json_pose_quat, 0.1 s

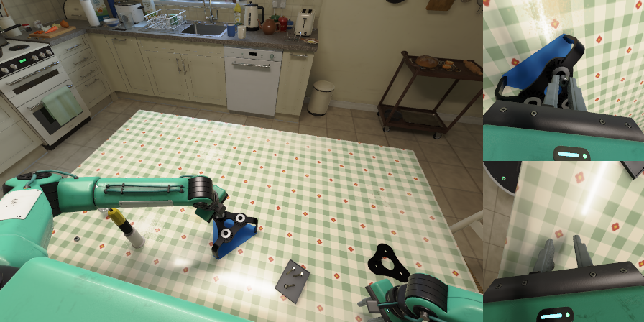R 319 -307 64, -4 19 -98, 86 51 6, 32. L 498 194 116, 28 -11 -95, 89 -34 30, 15. Head 14 46. Camera 132 19 799, 67 17 -72, 24 -97 0
{"right": {"position": [0.319, -0.307, 0.064], "rotation": [0.063, -0.490, -0.866, -0.072], "gripper": 0.032}, "left": {"position": [0.498, 0.194, 0.116], "rotation": [0.126, 0.814, 0.560, 0.086], "gripper": 0.015}, "head": [0.245, 0.803]}

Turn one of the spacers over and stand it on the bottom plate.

{"right": {"position": [0.303, -0.333, 0.046], "rotation": [0.017, -0.501, -0.865, -0.020]}, "left": {"position": [0.499, 0.194, 0.116], "gripper": 0.000}}
